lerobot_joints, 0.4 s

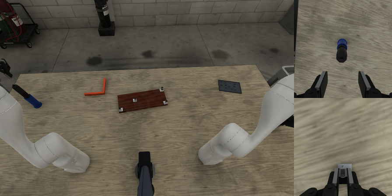R joints -53 44 30 105 -33 40 85, 201 -764 32, 0 0 -100, -30 -95 0, 12. L joints -37 26 10 77 -4 78 35, 419 667 286, 0 0 -100, 22 -98 0, 51. Camera -90 -4 813, 55 -3 -84, -5 -100 0
{"right_j1.pos": -52.8, "right_j2.pos": 44.3, "right_j3.pos": 29.9, "right_j4.pos": 105.1, "right_j5.pos": -33.4, "right_j6.pos": 39.8, "right_j7.pos": 84.8, "right_grip.pos": 14, "left_j1.pos": -37.4, "left_j2.pos": 26.1, "left_j3.pos": 9.6, "left_j4.pos": 76.7, "left_j5.pos": -4.3, "left_j6.pos": 77.5, "left_j7.pos": 34.5, "left_grip.pos": 59}

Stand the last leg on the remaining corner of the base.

{"right_j1.pos": -50.4, "right_j2.pos": 41.4, "right_j3.pos": 33.4, "right_j4.pos": 104.7, "right_j5.pos": -32.3, "right_j6.pos": 43.8, "right_j7.pos": 84.0, "right_grip.pos": 0, "left_j1.pos": -37.4, "left_j2.pos": 26.1, "left_j3.pos": 9.6, "left_j4.pos": 76.7, "left_j5.pos": -4.3, "left_j6.pos": 77.5, "left_j7.pos": 34.5, "left_grip.pos": 59}
